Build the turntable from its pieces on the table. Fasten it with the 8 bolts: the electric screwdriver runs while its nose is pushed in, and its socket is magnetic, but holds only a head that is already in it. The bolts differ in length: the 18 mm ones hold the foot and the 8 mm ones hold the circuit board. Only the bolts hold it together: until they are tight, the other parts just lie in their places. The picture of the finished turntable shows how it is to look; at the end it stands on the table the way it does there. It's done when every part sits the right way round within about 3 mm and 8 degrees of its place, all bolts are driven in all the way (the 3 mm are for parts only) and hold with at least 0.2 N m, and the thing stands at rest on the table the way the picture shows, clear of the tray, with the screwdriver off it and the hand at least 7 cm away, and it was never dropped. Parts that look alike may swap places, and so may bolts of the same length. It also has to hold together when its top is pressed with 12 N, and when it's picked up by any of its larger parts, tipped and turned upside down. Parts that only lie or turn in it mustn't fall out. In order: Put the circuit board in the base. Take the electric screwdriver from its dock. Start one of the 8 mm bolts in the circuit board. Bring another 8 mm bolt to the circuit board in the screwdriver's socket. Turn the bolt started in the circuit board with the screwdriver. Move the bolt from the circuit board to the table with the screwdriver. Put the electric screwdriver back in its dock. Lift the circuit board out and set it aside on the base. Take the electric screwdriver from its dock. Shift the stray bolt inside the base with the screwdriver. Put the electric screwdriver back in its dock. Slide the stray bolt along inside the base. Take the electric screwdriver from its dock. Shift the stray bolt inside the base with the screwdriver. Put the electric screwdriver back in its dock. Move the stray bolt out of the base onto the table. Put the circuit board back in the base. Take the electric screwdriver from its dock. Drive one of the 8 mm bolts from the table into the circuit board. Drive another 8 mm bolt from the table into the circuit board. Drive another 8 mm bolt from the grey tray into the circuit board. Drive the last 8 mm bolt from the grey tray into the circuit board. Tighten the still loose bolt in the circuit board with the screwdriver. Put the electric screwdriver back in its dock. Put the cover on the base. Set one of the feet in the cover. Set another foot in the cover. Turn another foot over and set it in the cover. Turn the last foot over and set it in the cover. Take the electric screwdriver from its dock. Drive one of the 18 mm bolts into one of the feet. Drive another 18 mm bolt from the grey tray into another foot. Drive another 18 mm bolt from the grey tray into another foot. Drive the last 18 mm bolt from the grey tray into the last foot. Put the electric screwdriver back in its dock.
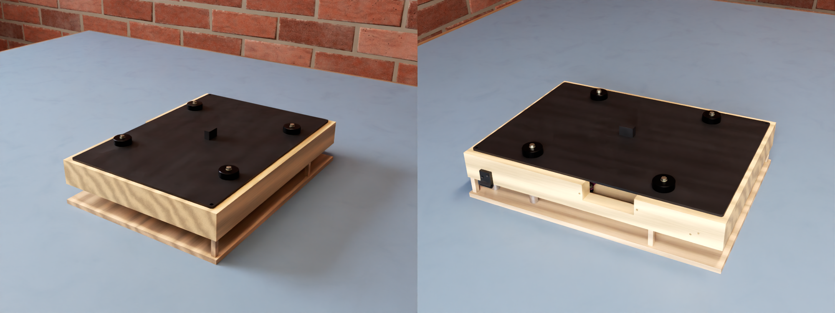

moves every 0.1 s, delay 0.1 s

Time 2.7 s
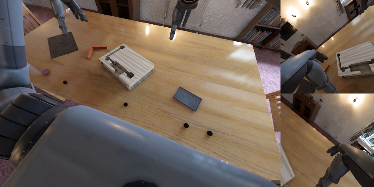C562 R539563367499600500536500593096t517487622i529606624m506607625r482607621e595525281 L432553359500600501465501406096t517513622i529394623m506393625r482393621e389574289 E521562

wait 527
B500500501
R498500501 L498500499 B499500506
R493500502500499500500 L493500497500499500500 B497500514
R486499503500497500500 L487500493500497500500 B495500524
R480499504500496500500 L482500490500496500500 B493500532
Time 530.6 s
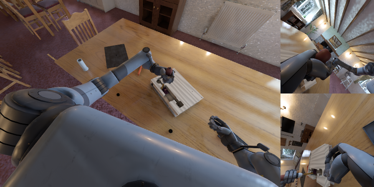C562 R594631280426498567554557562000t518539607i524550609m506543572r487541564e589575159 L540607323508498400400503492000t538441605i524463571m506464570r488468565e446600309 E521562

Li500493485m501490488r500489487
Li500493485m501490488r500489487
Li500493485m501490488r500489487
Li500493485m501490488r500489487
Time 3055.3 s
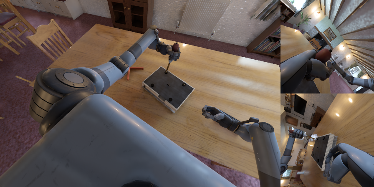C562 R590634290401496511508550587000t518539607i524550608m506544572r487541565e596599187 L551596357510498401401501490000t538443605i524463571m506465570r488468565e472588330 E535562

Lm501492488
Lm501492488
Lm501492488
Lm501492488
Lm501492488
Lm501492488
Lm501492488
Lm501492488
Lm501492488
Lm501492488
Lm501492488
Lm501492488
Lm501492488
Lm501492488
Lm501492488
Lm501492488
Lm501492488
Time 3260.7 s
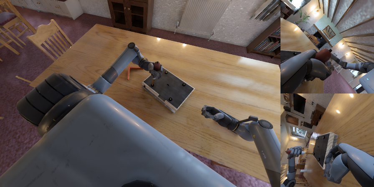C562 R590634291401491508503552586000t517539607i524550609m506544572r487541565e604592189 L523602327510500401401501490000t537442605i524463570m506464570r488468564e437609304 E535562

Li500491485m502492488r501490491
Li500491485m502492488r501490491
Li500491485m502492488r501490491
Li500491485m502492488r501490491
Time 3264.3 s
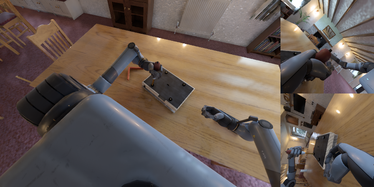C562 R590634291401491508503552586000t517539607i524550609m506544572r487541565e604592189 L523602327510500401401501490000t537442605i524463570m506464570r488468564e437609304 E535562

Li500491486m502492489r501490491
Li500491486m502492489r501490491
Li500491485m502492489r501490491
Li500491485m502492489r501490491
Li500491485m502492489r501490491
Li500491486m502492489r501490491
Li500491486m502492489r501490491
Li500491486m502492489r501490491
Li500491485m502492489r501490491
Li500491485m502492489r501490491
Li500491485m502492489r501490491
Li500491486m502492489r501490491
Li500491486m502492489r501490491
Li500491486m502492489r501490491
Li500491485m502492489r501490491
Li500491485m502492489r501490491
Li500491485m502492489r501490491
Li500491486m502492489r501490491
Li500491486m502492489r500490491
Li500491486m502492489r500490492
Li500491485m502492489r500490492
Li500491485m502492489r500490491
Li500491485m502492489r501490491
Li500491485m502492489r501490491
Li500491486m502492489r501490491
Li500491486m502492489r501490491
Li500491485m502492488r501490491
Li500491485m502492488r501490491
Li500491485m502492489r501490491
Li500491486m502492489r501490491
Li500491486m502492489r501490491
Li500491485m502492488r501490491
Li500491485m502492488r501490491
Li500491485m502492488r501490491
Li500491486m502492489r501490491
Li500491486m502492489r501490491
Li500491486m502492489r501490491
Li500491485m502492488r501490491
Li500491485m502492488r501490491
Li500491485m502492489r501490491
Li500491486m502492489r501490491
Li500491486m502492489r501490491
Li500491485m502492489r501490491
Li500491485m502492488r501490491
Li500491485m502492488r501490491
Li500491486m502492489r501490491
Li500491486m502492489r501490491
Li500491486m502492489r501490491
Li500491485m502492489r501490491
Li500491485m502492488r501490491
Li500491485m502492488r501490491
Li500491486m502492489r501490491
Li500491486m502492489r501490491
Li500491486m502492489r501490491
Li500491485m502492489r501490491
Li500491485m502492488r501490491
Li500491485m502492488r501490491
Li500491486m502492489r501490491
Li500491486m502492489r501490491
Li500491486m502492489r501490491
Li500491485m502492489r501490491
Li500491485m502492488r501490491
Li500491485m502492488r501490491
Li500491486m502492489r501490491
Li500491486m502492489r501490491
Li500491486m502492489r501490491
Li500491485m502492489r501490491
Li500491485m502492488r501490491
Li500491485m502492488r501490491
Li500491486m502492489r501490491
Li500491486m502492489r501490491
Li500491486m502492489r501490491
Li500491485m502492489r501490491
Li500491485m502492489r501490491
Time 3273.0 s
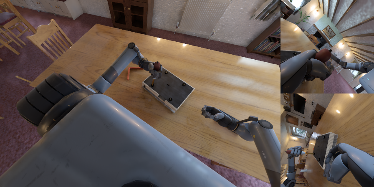C562 R591634290401491508503552586000t517539607i524550609m506544572r487541565e604592189 L523602327510500401401501490000t537442605i524463570m506464570r488468564e437609304 E535562

R514492485 L499498501i500491486m502492489r501490490
R520490478e506486487 L500496501i500491486m502492488r501490490
R519490480 L500491501i500491486m502492488r501490491
R514491486500500500500 L499485500i500491486m502492489r501490491
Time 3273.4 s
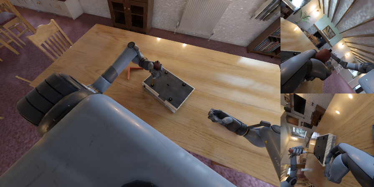C562 R598630282401491509503552585000t517539607i524550609m506544572r487541565e605587184 L523600328510498401400501490000t537442605i524463570m506464569r488468564e437608304 E535562

R507494491 L494481500500498500500i500491486m502492489r501490491
L488480502500496500500i500491486m502492489r501490491
L478483506500491500500i500491486m502492489r501490491
L467489509500486500500i500491486m502492489r501490491
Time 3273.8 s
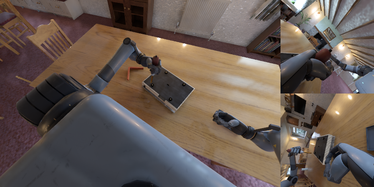C562 R600628280401491509503552585000t517539607i524550609m506544572r487541565e606586183 L518592329517498402401500483000t537442605i524463570m506464570r488468564e431607302 E535562

L457494509500483500500i500491485m502492489r501490491
L451497509501481500500i500491486m502492489r501490491
R500500499 L450498510501480500500i500491486m502492489r501490491
L450497512500480500500i500491486m502492489r501490491
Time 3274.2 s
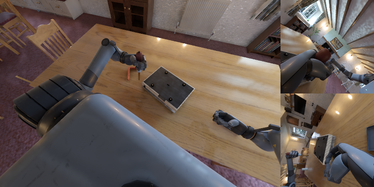C562 R600628280401491509503552585000t517539607i524550609m506544572r487541565e606586183 L498590334545499411411500455000t537442605i524463570m506464570r488468564e416606286 E535562

L451497512500480499500i500491486m502492489r501490490
L452498510500480499500i500491486m502492489r501490490
L451499509500480500500i500491486m502492489r501490491
L450499509501481500500i500491486m502492489r501490491
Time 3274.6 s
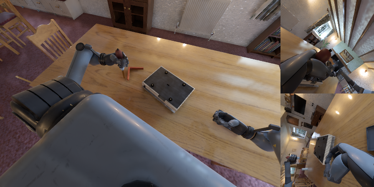C562 R600628280401491509503552585000t517539607i524550609m506544572r487541565e606586183 L476589339571498430430500429000t537442605i524463570m506464569r488468564e409603268 E535562

L451498510501481500500i500491486m502492489r501490491
R500500500 L452498510500480500500i500491486m502492489r501490491
L452497509500480500500i500491486m502492489r501490491
L454496507500480499500i500491486m502492489r501490491
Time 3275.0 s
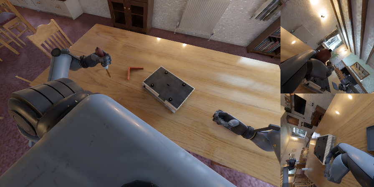C562 R600628280401491509503552585000t517539607i524550609m506544572r487541565e606586183 L455588344589498454454500411000t537442605i524463570m506464569r488468564e408601256 E535562

L453497507500479499500i500491486m502492489r501490491
L451497508500479500500i500491486m502492489r501490491
L450497509501480500500i500491486m502492489r501490491e499494485
L451497509501480500500i500491486m502492489r501490491
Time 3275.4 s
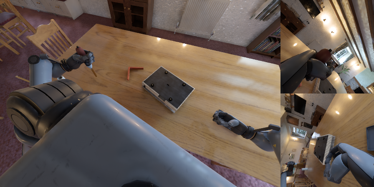C562 R600628280401491509503552585000t517539607i524550609m506544572r487541565e606586183 L433587349599498485485501401000t537442605i524463570m506464569r488468564e409599247 E535562

L451497509500480500500i500491486m502492489r501490491
L453497508500480500500i500491486m502492489r501490491
L455497508500479500500i500491486m502492489r501490491
L456498509500479501500i500491486m502492489r501490491
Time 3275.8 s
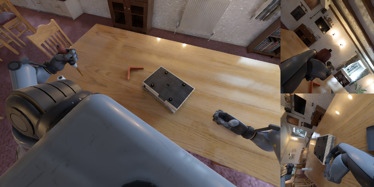C562 R600628280401491509503552585000t517539607i524550609m506544572r487541565e606586183 L412586354599497516516501401000t537442605i524463570m506464569r488468564e410598243 E535562

L456498509500479501500i500491486m502492489r501490491
L456499510500479500500i500491486m502492489r501490491
L456498510500479500500i500491486m502492489r501490491e499497496
L457497509500479500500i500491486m502492489r501490491
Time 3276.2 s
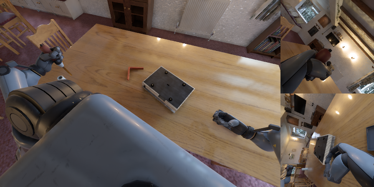C562 R600628280401491509503552585000t517539607i524550609m506544572r487541565e606586183 L391585358589497546546501411000t537442605i524463570m506464569r488468564e410597241 E535562

L459496510499479500500i500491486m502492489r501490491
L459495512499479500500i500491486m502492489r501490491
L465498510500482501500i500491486m502492489r501490491
L472503508500486501500i500491486m502492489r501490491
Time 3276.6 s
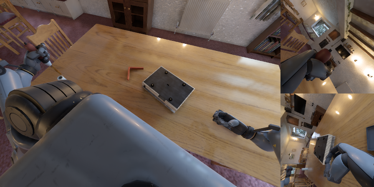C562 R600628280401491509503552585000t517539607i524550609m506544572r487541565e606586183 L373584363572498570570501428000t537442605i524463570m506464569r488468564e409597241 E535562

L483506505500490500500i500491486m502492489r501490491
L492507503i500491486m502492489r501490491
L498505501499498500500i500491486m502492489r501490491
Li500491486m502492489r501490491
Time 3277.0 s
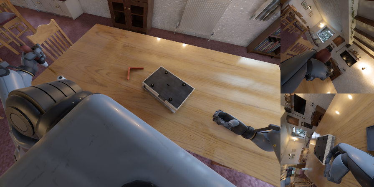C562 R600628280401491509503552585000t517539607i524550609m506544572r487541565e606586183 L367586365565497576576501435000t537442605i524463570m506464569r488468564e410598242 E535562

Li500491486m502492489r501490491
L501500500499500501500i500491486m502492489r501490491
Li500491486m502492489r501490491
Li500491486m502492489r501490491
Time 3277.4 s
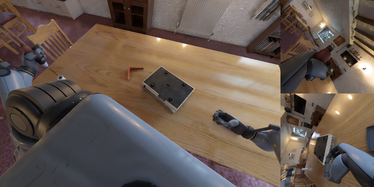C562 R600628280401491509503552585000t517539607i524550609m506544572r487541565e606586183 L368587365565498576576501435000t537442605i524463570m506464569r488468564e410597242 E535562

Li500491486m502492489r501490491
Li500491486m502492489r501490491
Li500491486m502492489r501490491
Li500491486m502492489r501490491
Li500491486m502492489r501490491
Li500491486m502492489r501490491
Li500491486m502492489r501490491
Li500491486m502492489r501490491
Li500491486m502492489r501490491
Li500491486m502492489r501490491
Li500491486m502492489r501490491
Li500491486m502492489r501490491
Li500491486m502492489r501490491
Li500491486m502492489r501490491
Li500491486m502492489r501490491
Li500491486m502492489r501490491
Li500491486m502492489r501490491
Li500491486m502492489r501490491
Li500491486m502492489r501490491
Li500491486m502492489r501490491
Li500491486m502492489r501490491
Li500491486m502492489r501490491
Li500491486m502492489r501490491
Li500491486m502492489r501490491
Li500491486m502492489r501490491
Li500491486m502492489r501490491
Li500491486m502492489r501490491
Li500491486m502492489r501490491
Li500491486m502492489r501490491
Li500491486m502492489r501490491
Li500491486m502492489r501490491
Li500491486m502492489r501490491
Li500491486m502492489r501490491
Li500491486m502492489r501490491
Li500491486m502492489r501490491
Li500491486m502492489r501490491
Li500491486m502492489r501490491
Li500491486m502492489r501490491
Li500491486m502492489r501490491
Li500491486m502492489r501490491
Li500491486m502492489r501490491
Li500491486m502492489r501490491
Li500491486m502492489r501490491
Li500491486m502492489r501490491
Li500491486m502492489r501490491
Li500491486m502492489r501490491
Li500491486m502492489r501490491
Li500491486m502492489r501490491
Li500491486m502492489r501490491
Li500491486m502492489r501490491
Li500491486m502492489r501490491
Li500491486m502492489r501490491
Li500491486m502492489r501490491
Li500491486m502492489r501490491
Li500491486m502492489r501490491
Li500491486m502492489r501490491
Li500491486m502492489r501490491
Li500491486m502492489r501490491
Li500491486m502492489r501490491
Li500491486m502492489r501490491
L500501499i500491486m502492489r501490491
L499504499i500491486m502492489r501490491
L499509499i500491486m502492489r501490491
L499515498i500491486m502492489r501490491
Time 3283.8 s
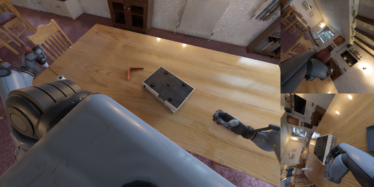C562 R600628280401491509503552585000t517539607i524550609m506544572r487541565e606586183 L367588365565498576576501435000t537442605i524463570m506464569r488468564e411598242 E535562

L499522498i500491486m502492489r501490491
L499527498i500491486m502492489r501490491e507508506
L500529499i500491486m502492489r501490491
L501529501i500491486m502492489r501490491
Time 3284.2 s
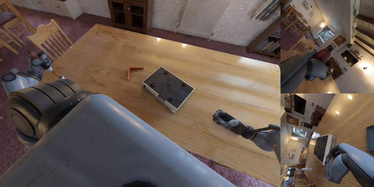C562 R600628280401491509503552585000t517539607i524550609m506544572r487541565e606586183 L367599364565498576576501435000t537442605i524463570m506464569r488468564e414603245 E535562

L501528501i500491486m502492489r501490491
L501526499i500491486m502492489r501490491
L500521498i500491486m502492489r501490491
L500515499499500501500i500491486m502492489r501490491
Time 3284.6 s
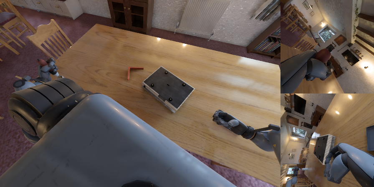C562 R600628280401491509503552585000t517539607i524550609m506544572r487541565e606586183 L367611364565498576576501435000t537442605i524463570m506464569r488468564e418606249 E535562

L500511500i500491486m502492489r501490491
L500509500i500491486m502492489r501490491
L500507500i500491486m502492489r501490491
L500504499i500491486m502492489r501490491
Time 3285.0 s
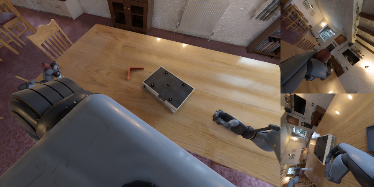C562 R600628280401491509503552585000t517539607i524550609m506544572r487541565e606586183 L367616364565498576576501435000t537442605i524463570m506464569r488468564e419607251 E535562

L500501499i500491486m502492489r501490491
Li500491486m502492489r501490491
Li500491486m502492489r501490491
Li500491486m502492489r501490491
Li500491486m502492489r501490491
L500500499500500500500t500498499i500499498m500499498r500497497
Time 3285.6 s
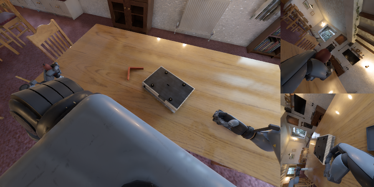C562 R600628280401491509503552585000t517539607i524550609m506544572r487541565e606586183 L367617364565498576576501435000t537442605i524463570m506464569r488468564e419608251 E535562

Lt498506506i499501513m500500503r500498500
Lt497528518i500488541m500489531r500498518
Lt487553519i503456554m500463549r499473548
Lt483555511i505433541m500433546r496440553
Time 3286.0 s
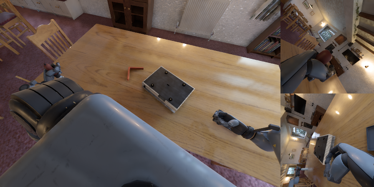C562 R600628280401491509503552585000t517539607i524550609m506544572r487541565e606586183 L367617364565498576576501435000t534469622i524452611m506455601r488465587e419608252 E535562

Lt486541501i504449514r494431535
Lt490524496i503473498m500470505r496456510
Li501491498m500486499r498483499
Li501493498r499491498
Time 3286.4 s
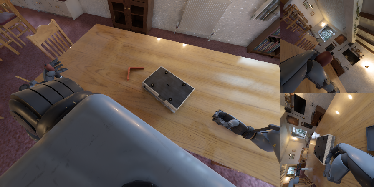C562 R600628280401491509503552585000t517539607i524550609m506544572r487541565e606586183 L367617364565498576576501435096t518511623i529398625m506399625r483401623e419608251 E535562

hold
L498500498
L494500494
L488500486
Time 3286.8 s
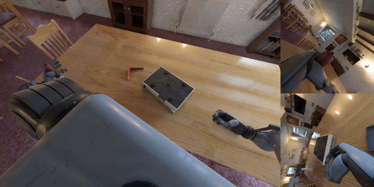C562 R600628280401491509503552585000t517539607i524550609m506544572r487541565e606586183 L366618362565498576576501435096t517513622i529394624m506393625r482394621e418607251 E535562

L481501479
L477502474e491493495
L475502472
L476501472
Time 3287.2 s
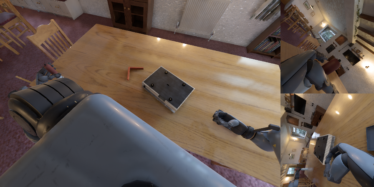C562 R600628280401491509503552585000t517539607i524550609m506544572r487541565e606586183 L356618352565498576576501435096t517513622i529394624m506393625r482394621e415605249 E535562

L477500474
L482500480
L488501486
L494500493
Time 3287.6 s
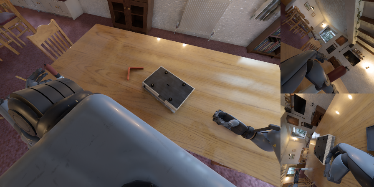C562 R600628280401491509503552585000t517539607i524550609m506544572r487541565e606586183 L348619343565498576576501435096t517513622i529394624m506393625r482393621e412602249 E535562

hold
hold
hold
hold
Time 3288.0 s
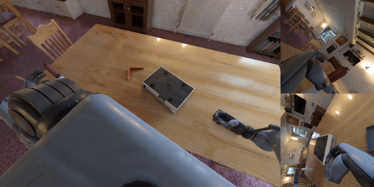C562 R600628280401491509503552585000t517539607i524550609m506544572r487541565e606586183 L348618342565498576576501435096t517513622i529394624m506393625r482393621e412602249 E535562

hold
hold
hold
hold
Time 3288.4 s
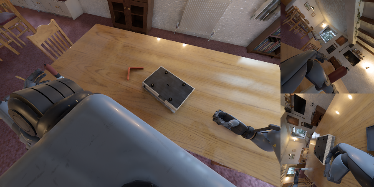C562 R600628280401491509503552585000t517539607i524550609m506544572r487541565e606586183 L348618342565498576576501435096t517513622i529394624m506393625r482393621e412602249 E535562

done
